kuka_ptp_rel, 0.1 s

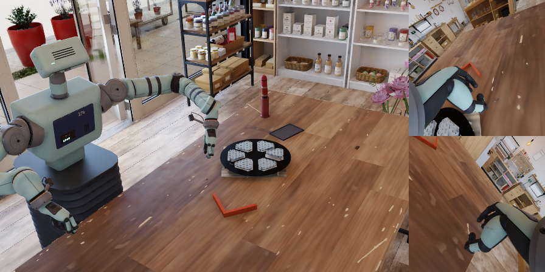R joints 21 91 -11 130 84 -69 62, 452 -318 151, 0 1 -100, 98 18 0, 18, tips 14 18 91, 14 60 92, 5 36 62. L joints 44 81 -35 99 122 -65 5, 510 316 113, -18 -18 -97, -80 60 4, 9, tips 14 -25 90, 15 -55 92, 5 -37 62. Torso joints 187. Base. Camera 1445 -809 1007, -56 67 -48, 79 61 -7

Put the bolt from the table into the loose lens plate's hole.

R: GRIP(18.2)
L: PTP_REL {A1 -0.16, A2 -0.24, A3 -0.05, A4 -0.27, A5 -0.14, A6 0.14, A7 -0.33}
L: GRIP(3.0)
L: SET_thumb({thumb_x 0.0, thumb_y -8.9, thumb_z -2.0})
L: SET_index({index_x 1.2, index_y 8.8, index_z -3.1})
L: SET_middle({middle_x 0.3, middle_y -0.1, middle_z -1.7})
